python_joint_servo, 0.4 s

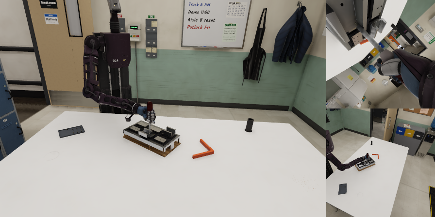R joints 27 14 -47 78 -2 -10 -65, 611 24 183, 100 -3 -7, 2 98 -18, 0, tips 30 55 85, 16 29 61, 5 27 61, -7 23 58, -18 23 57. Torso joints 772. Base. Camera 1461 -366 671, -81 43 -41, 46 89 2
arm.servo_j([0.469, 0.249, -0.813, 1.368, -0.031, -0.166, -1.143])
arm.gripper.move(0.000)
arm.move_thumb(0.030, 0.055, 0.085)
arm.move_index(0.016, 0.029, 0.061)
arm.move_middle(0.005, 0.027, 0.061)
arm.move_ring(-0.007, 0.023, 0.058)
arm.move_little(-0.018, 0.023, 0.057)
torso.move(0.772)
base.move(0.000, 0.000, 0.000)

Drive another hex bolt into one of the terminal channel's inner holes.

arm.servo_j([0.463, 0.251, -0.812, 1.373, -0.032, -0.167, -1.143])
arm.move_thumb(0.029, 0.058, 0.084)
arm.move_index(0.018, 0.038, 0.045)
arm.move_middle(0.004, 0.036, 0.047)
arm.move_ring(-0.009, 0.036, 0.046)
arm.move_little(-0.019, 0.034, 0.036)
